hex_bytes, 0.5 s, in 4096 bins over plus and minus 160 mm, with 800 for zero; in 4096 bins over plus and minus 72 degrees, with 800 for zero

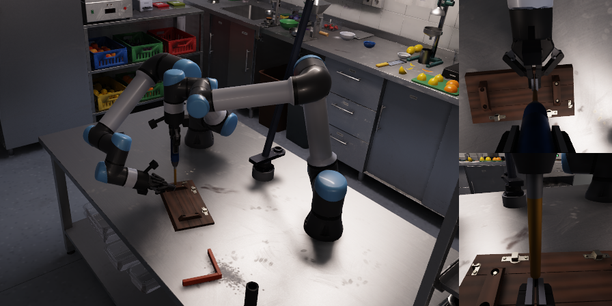R -187 1062 1557, 88 38 28, 31 0 -95, 2. L -165 873 1565, 1 100 1, -27 0 96, 32. Camera 1892, 3 50 87, 100 -5 0

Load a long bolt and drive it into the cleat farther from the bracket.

7FC800803800800800CD6800800809800800800BC5
